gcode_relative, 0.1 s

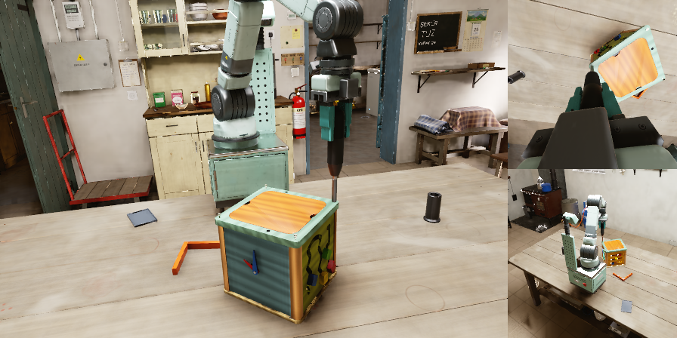R 444 142 358, -1 0 -100, 36 -93 0, 35. Camera 1130 -139 536, -94 14 -33, 16 98 -6

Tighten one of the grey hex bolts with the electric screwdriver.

G91 G1 X0.0 Y0.0 Z3.6 A0.0 B0.0 C0.0 S25.0
